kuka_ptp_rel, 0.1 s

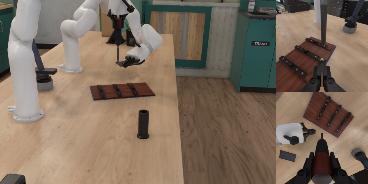R joints 29 15 29 82 -7 85 97, 386 103 340, -1 0 -100, -64 -77 0, 34. L joints -52 53 60 113 13 76 55, 427 148 117, -60 -71 -37, -76 65 0, 2. Camera 629 -1479 593, -8 93 -37, 100 9 2

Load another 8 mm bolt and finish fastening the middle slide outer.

R: PTP_REL {A1 0.13, A2 0.40, A3 -0.03, A4 -0.35, A5 -0.18, A6 -0.01, A7 0.06}
R: GRIP(0.0)
L: PTP_REL {A1 -0.04, A2 -0.19, A3 0.17, A4 0.54, A5 0.22, A6 -0.43, A7 -0.03}
L: GRIP(0.0)
